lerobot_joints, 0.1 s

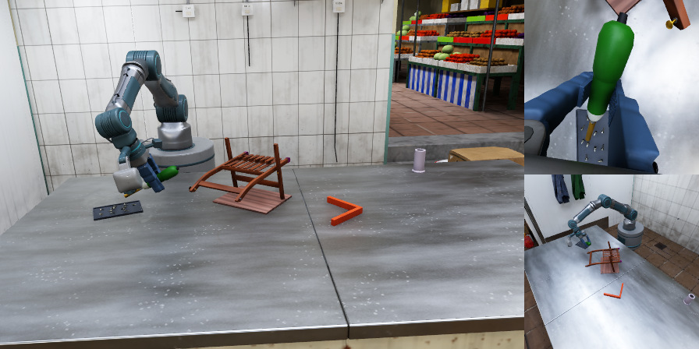R joints 4 53 63 20 83 80, 666 41 82, -28 36 -89, 96 5 -28, 25. Torso joints 54. Base. Camera 1924 324 534, -95 3 -32, 5 100 -3
{"j1.pos": 3.9, "j2.pos": 52.8, "j3.pos": 63.0, "j4.pos": 19.9, "j5.pos": 83.0, "j6.pos": 80.3, "grip.pos": 28, "t1.pos": 54.5, "forward.pos": 0.0, "left.pos": 0.0, "turn_left.pos": 0.0}

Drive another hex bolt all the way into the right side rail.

{"j1.pos": 4.7, "j2.pos": 53.8, "j3.pos": 64.2, "j4.pos": 19.5, "j5.pos": 81.1, "j6.pos": 78.8, "grip.pos": 0, "t1.pos": 54.6, "forward.pos": 0.0, "left.pos": 0.0, "turn_left.pos": 0.0}
